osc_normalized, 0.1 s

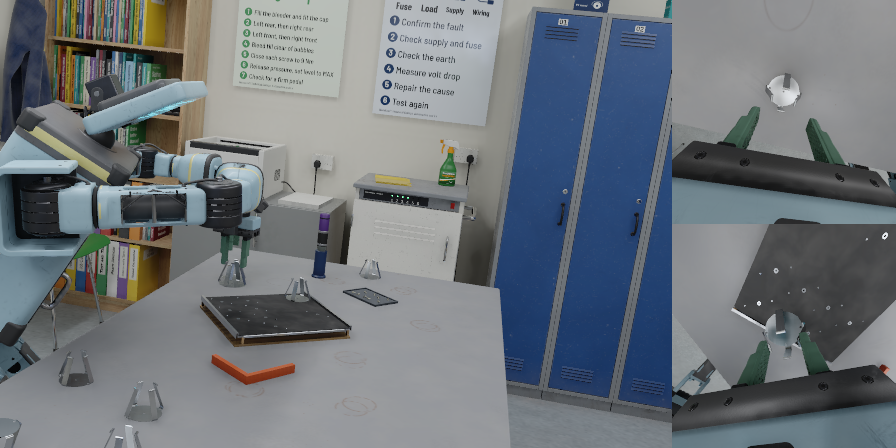R 462 85 159, 0 1 -100, 88 -48 0, 43. L 479 474 110, -1 0 -100, -31 -95 0, 66. Base. Camera 343 -1749 649, 20 96 -20, 98 -18 11

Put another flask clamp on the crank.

[0.000, 0.000, -0.013, 0.000, 0.000, 0.000, 0.41, 0.000, 0.000, 0.000, 0.000, 0.000, 0.000, -0.19, 0.000, 0.000, 0.000]
